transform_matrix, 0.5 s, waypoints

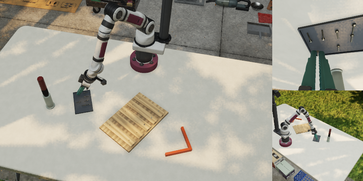R 334 -291 32, 6 -48 -87, 99 12 0, 6. Camera 1215 227 1241, -62 -14 -77, -23 97 1
matrix: -0.108 0.992 0.063 0.334 0.868 0.125 -0.480 -0.291 -0.484 0.003 -0.875 0.032; gripper: 0.006

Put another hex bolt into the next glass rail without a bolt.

matrix: 0.017 0.999 0.043 0.397 0.999 -0.018 0.027 -0.161 0.028 0.042 -0.999 0.070; gripper: 0.000
